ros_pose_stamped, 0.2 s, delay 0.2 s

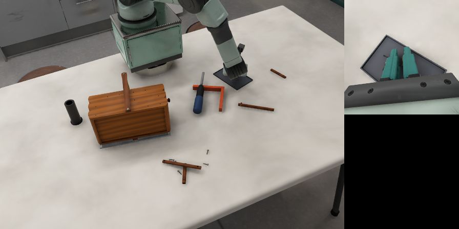R 257 299 21, -63 41 -66, 55 84 0, 13. Camera 1240 -337 920, -67 22 -70, 39 92 -8
pose: {position: {x: 0.2569, y: 0.2986, z: 0.0215}, orientation: {x: -0.259, y: -0.872, z: -0.117, w: 0.398}}
gripper: {position: 0.0129}

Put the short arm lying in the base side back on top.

pose: {position: {x: 0.2598, y: 0.2966, z: 0.0344}, orientation: {x: -0.259, y: -0.872, z: -0.117, w: 0.398}}
gripper: {position: 0.0529}
